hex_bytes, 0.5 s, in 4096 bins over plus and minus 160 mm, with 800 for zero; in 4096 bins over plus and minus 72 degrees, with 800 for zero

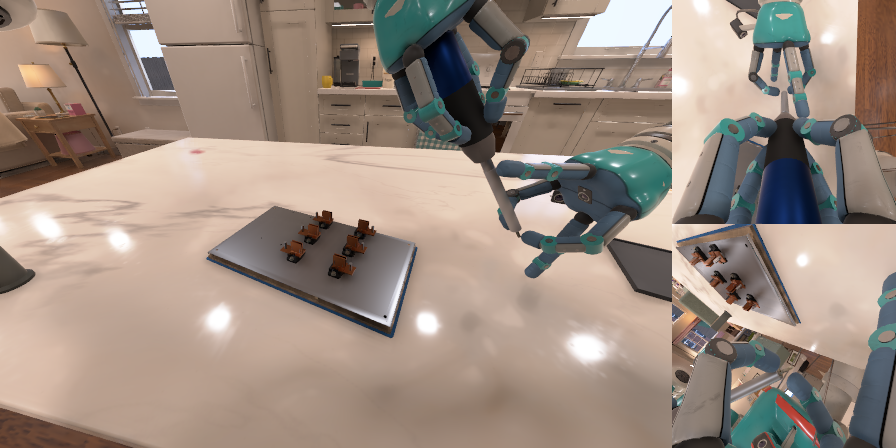R 206 153 208, -81 57 -10, 12 0 -99, 13, tips 0 -14 111, 93 0 111, 0 13 111, -91 0 113. L 126 39 233, 58 79 -18, 54 -54 -65, 23, tips 0 20 121, 17 0 122, 0 -17 122, -19 0 122. Base. Camera 262, 0 56 83, 100 0 0

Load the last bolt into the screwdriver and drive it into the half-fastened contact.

80C8526AF7FE81C805E4C8008008008008008008008008007DD8007E58077F7794800800800EEA800800800800800800800800800800800800800800800
